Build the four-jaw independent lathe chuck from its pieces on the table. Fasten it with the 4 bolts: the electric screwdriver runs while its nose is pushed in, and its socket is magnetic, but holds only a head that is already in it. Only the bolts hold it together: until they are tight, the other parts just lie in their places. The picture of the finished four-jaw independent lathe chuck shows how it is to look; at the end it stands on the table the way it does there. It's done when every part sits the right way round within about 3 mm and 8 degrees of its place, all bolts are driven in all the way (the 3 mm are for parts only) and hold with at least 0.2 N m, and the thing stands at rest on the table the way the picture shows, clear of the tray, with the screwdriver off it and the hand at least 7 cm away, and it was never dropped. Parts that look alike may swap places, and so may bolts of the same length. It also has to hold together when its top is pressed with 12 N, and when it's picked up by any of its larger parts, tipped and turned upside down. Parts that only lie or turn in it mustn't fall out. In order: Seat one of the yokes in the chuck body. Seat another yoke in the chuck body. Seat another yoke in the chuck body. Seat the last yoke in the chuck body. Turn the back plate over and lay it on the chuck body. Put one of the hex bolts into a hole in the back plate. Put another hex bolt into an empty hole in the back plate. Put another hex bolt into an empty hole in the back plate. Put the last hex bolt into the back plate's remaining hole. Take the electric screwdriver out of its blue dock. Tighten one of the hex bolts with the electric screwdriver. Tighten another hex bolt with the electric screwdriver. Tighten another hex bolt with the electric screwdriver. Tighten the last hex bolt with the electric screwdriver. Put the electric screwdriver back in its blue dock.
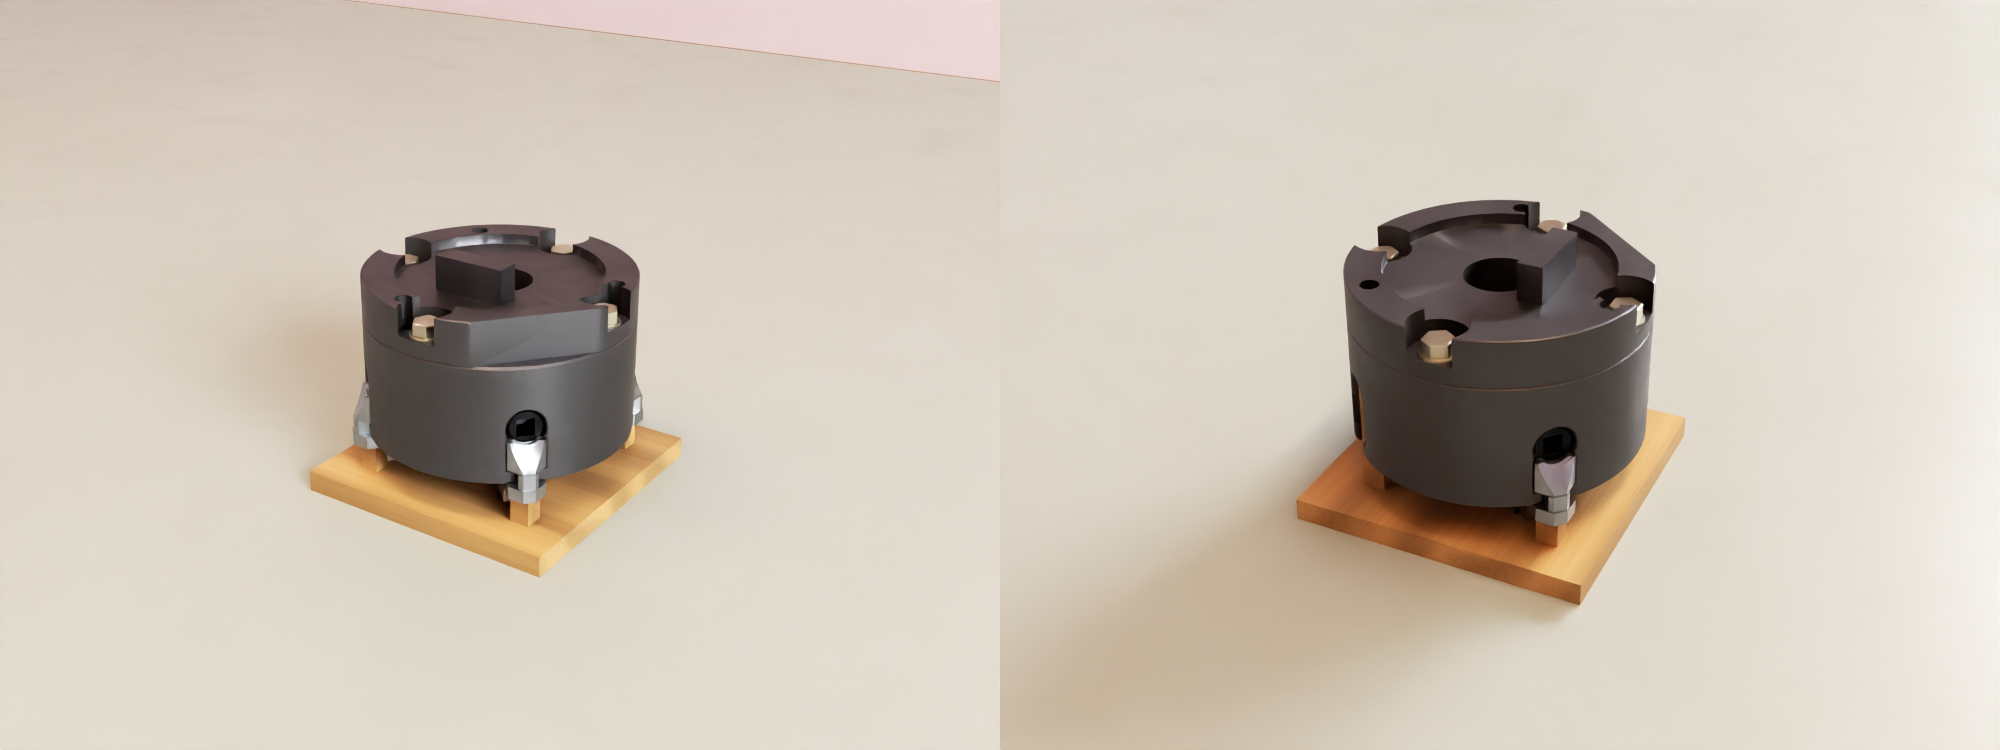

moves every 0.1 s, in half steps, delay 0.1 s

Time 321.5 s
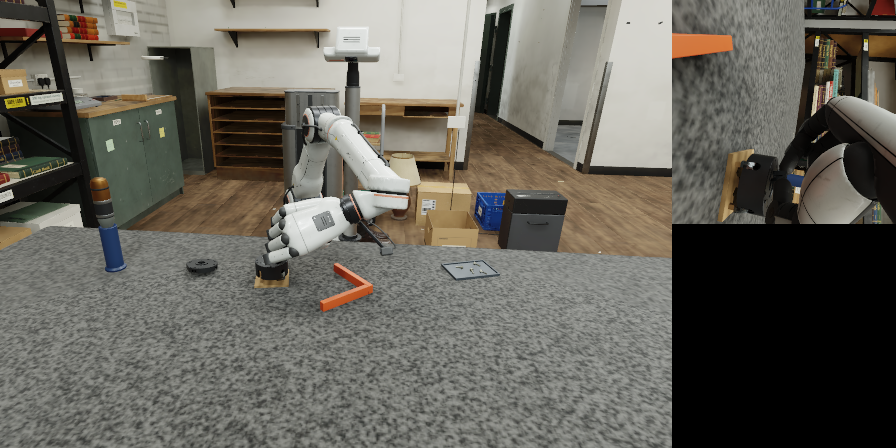C521 R466608474434558548437492423000t525551654i527580656m509564589r486561579l469559572e490548566

hold
R498500501
R498500501501500502500
R497500499
R497500499
R500500500
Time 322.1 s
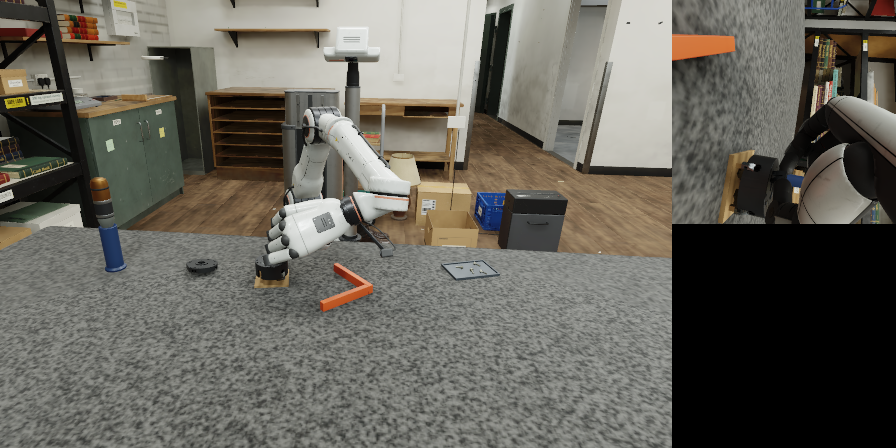C521 R466608473433557548437492423000t525551654i527580656m509564589r486561579l469559572e491549565

R501500502
R502502504
R502500504
R501500502
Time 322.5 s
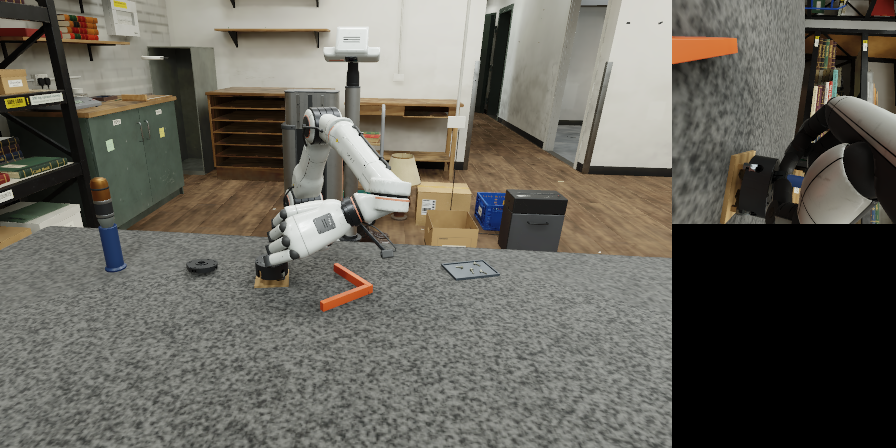C521 R466608473433557548437492423000t525551654i527580656m509564589r486561579l469559572e491549565

R499500498
R497498499496500497500
R497498499494500494500
R496498502490500490500
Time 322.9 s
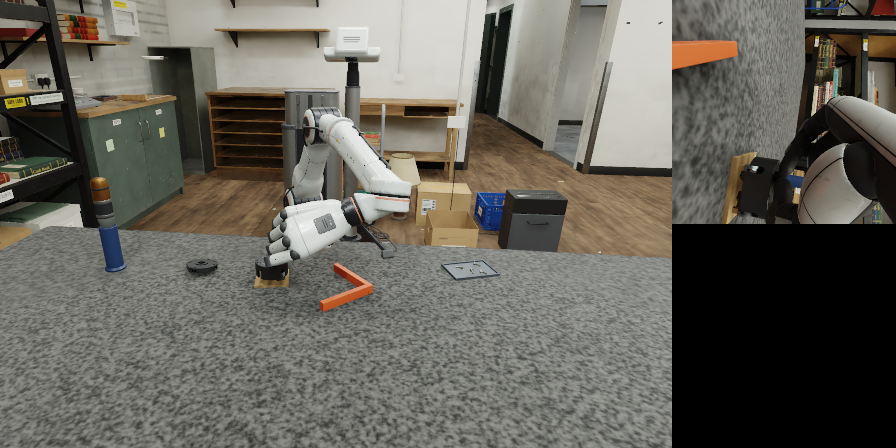C521 R466609473434559547437491423000t524551654i527580656m509564589r486561579l469559572e491549566

R497498504485500485500
R497498506487498484500
R498498505489494488500
R497498504490498490500
